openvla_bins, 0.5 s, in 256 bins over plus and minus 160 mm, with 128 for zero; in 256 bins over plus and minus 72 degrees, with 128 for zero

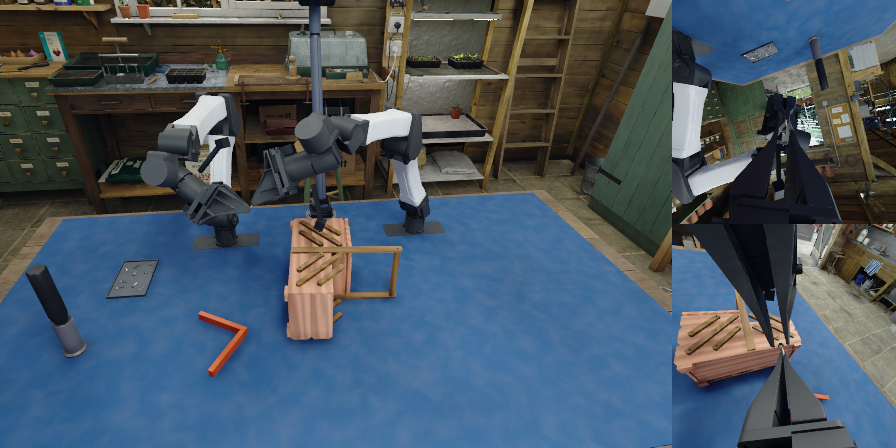R -196 -36 882, 79 61 -7, -18 13 -97, 1. L -169 -48 876, -94 27 21, -18 13 -97, 15. Camera 744, 2 -83 -55

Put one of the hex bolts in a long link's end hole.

128 128 128 128 128 128 0 125 130 128 128 128 128 0
